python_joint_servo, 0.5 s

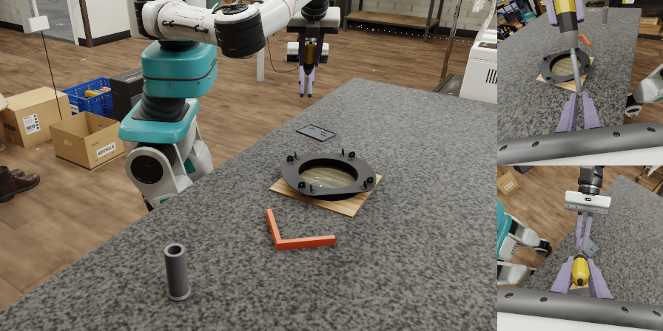R joints 93 47 -78 110 -70 75 -26, 421 -70 1052, 0 50 -87, 100 0 -1, 29. L joints 79 49 -94 110 -70 41 -44, 421 16 926, 0 -74 -67, -100 0 0, 13. Torso joints 372. Base. Camera 377 -1290 1400, -9 87 -49, 99 10 0
right.servo_j([1.619, 0.817, -1.369, 1.924, -1.230, 1.308, -0.453])
right.gripper.move(0.029)
left.servo_j([1.370, 0.848, -1.639, 1.915, -1.220, 0.710, -0.773])
left.gripper.move(0.013)
torso.move(0.372)
base.move(0.000, 0.000, 0.000)

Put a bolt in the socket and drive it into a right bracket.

right.servo_j([1.621, 0.827, -1.369, 1.930, -1.231, 1.315, -0.455])
right.gripper.move(0.019)
left.servo_j([1.398, 0.891, -1.619, 1.918, -1.224, 0.807, -0.896])
